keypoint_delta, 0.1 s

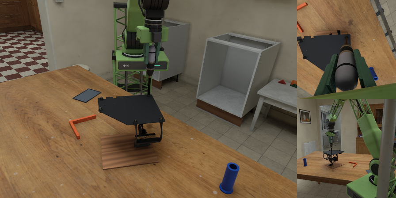R 24 297 833, 0 100 0, 90 0 43, 32. Base. Camera 643, 3 48 88, 100 -5 0

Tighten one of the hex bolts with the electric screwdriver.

R500503500528501513471500486 B500500500
